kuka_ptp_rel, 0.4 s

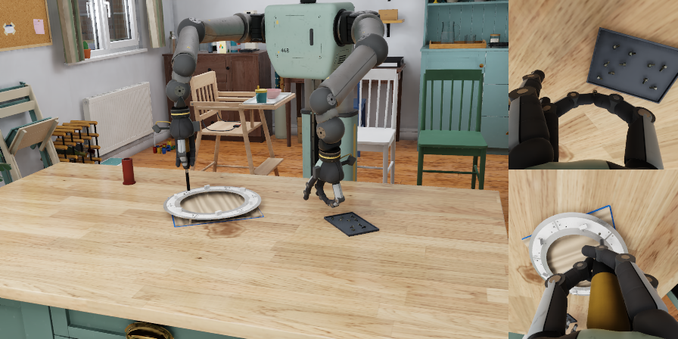R joints 94 9 -119 55 -63 19 -72, 677 -107 131, 4 7 -100, -84 -53 -7, 22, tips 0 -5 143, 23 -7 141, 0 34 147, -23 -8 140. L joints 84 32 -117 47 -69 24 -7, 609 373 52, -13 -10 -99, 41 90 -15, 0, tips 0 9 128, 23 -78 145, 0 -5 130, -23 -77 145. Torso joints 764. Base. Camera 1986 1096 622, -78 -56 -28, -57 82 -4

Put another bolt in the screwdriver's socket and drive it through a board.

R: PTP_REL {A1 2.67, A2 13.80, A3 6.15, A4 27.87, A5 9.58, A6 -8.88, A7 1.78}
R: GRIP(6.8)
L: PTP_REL {A1 -3.92, A2 2.02, A3 7.60, A4 1.58, A5 -2.27, A6 12.77, A7 31.63}
L: GRIP(0.2)
SET_torso({t1 -10.7})
